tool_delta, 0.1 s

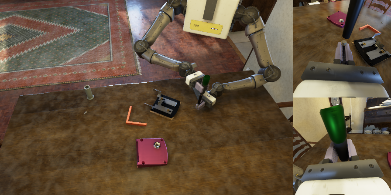R 302 804 724, 48 -1 -88, -88 -1 -48, 29. L 309 987 733, -76 20 -62, -63 0 78, 5. Base. Camera 1095, -1 77 63, 100 1 0

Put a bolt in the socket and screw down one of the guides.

R501500500500500500489 L502500500500500500495 B500500500
